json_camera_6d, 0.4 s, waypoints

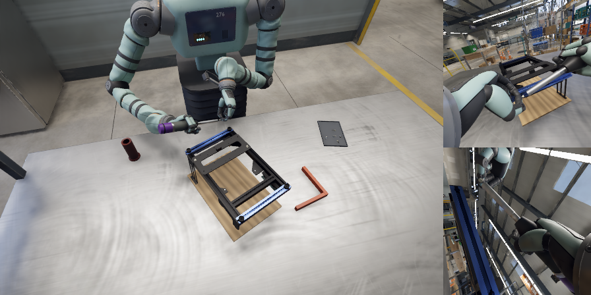R -87 -40 752, 60 71 -37, 45 -68 -58, 0, tips 31 55 85, 16 28 62, 5 27 61. L 0 -101 844, -35 87 36, -55 -50 67, 0, tips 15 -34 89, 16 -45 92, 6 -37 56. Base. Camera 744, -4 -64 -77
{"right": {"position": [-0.087, -0.040, 0.752], "rotation": [0.663, -0.181, 0.726, 0.452, -0.677, -0.581], "gripper": 0.000, "thumb": [0.031, 0.055, 0.085], "index": [0.016, 0.028, 0.062], "middle": [0.005, 0.027, 0.061]}, "left": {"position": [0.000, -0.101, 0.844], "rotation": [-0.761, -0.034, -0.648, -0.549, -0.500, 0.670], "gripper": 0.000, "thumb": [0.015, -0.034, 0.089], "index": [0.016, -0.045, 0.092], "middle": [0.006, -0.037, 0.056]}, "base": [0.000, 0.000, 0.000]}

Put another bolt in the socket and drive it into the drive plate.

{"right": {"position": [-0.082, -0.042, 0.755], "rotation": [0.661, -0.181, 0.728, 0.455, -0.674, -0.582], "gripper": 0.000, "thumb": [0.028, 0.060, 0.082], "index": [0.018, 0.037, 0.045], "middle": [0.005, 0.039, 0.046]}, "left": {"position": [0.000, -0.101, 0.844], "rotation": [-0.761, -0.034, -0.648, -0.549, -0.499, 0.671], "gripper": 0.001, "thumb": [0.016, -0.036, 0.088], "index": [0.016, -0.043, 0.091], "middle": [0.005, -0.037, 0.056]}, "base": [0.000, 0.000, 0.000]}
